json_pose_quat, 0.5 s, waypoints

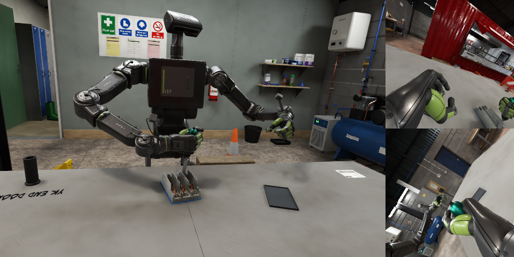R 401 51 201, -66 74 13, 74 67 -7, 0, tips 35 64 103, 20 38 67, 6 37 68, -9 33 63, -22 31 60. L 434 340 210, 25 -88 -41, -97 -19 -18, 9, tips 18 -30 106, 18 -64 108, 6 -44 74, -10 -40 66, -21 -39 60. Base. Camera 1237 -176 441, -94 22 -25, 21 98 6
{"right": {"position": [0.401, 0.051, 0.201], "rotation": [0.697, -0.289, -0.592, -0.282], "gripper": 0.000, "thumb": [0.035, 0.064, 0.103], "index": [0.020, 0.038, 0.067], "middle": [0.006, 0.037, 0.068], "ring": [-0.009, 0.033, 0.063], "little": [-0.022, 0.031, 0.060]}, "left": {"position": [0.434, 0.340, 0.210], "rotation": [0.283, 0.618, -0.570, 0.462], "gripper": 0.009, "thumb": [0.018, -0.030, 0.106], "index": [0.018, -0.064, 0.108], "middle": [0.006, -0.044, 0.074], "ring": [-0.010, -0.040, 0.066], "little": [-0.021, -0.039, 0.060]}, "base": [0.000, 0.000, 0.000]}

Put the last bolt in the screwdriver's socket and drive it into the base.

{"right": {"position": [0.387, 0.043, 0.201], "rotation": [0.678, -0.261, -0.612, -0.313], "thumb": [0.034, 0.064, 0.102], "index": [0.020, 0.046, 0.056], "middle": [0.006, 0.045, 0.058], "ring": [-0.011, 0.043, 0.054], "little": [-0.021, 0.040, 0.048]}, "left": {"gripper": 0.010, "thumb": [0.017, -0.030, 0.107], "index": [0.017, -0.064, 0.108], "middle": [0.006, -0.043, 0.074]}}
